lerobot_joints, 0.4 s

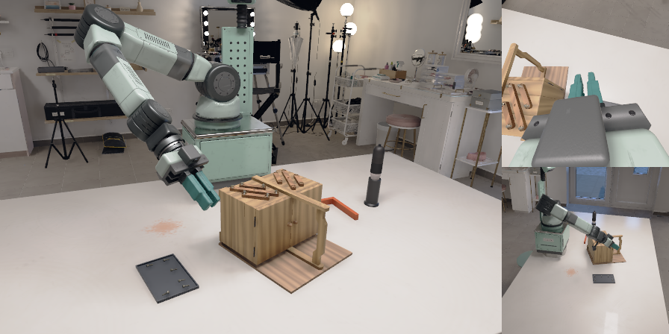R joints 84 64 63 119 -18 6 -63, 482 -193 210, 68 40 -61, 52 -86 2, 12. Camera 1160 -374 549, -87 35 -35, 37 93 2
{"j1.pos": 84.0, "j2.pos": 63.8, "j3.pos": 62.9, "j4.pos": 118.6, "j5.pos": -17.9, "j6.pos": 5.8, "j7.pos": -63.5, "grip.pos": 13}

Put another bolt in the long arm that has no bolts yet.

{"j1.pos": 66.7, "j2.pos": 44.3, "j3.pos": 40.1, "j4.pos": 115.8, "j5.pos": -1.0, "j6.pos": -2.7, "j7.pos": -45.1, "grip.pos": 13}
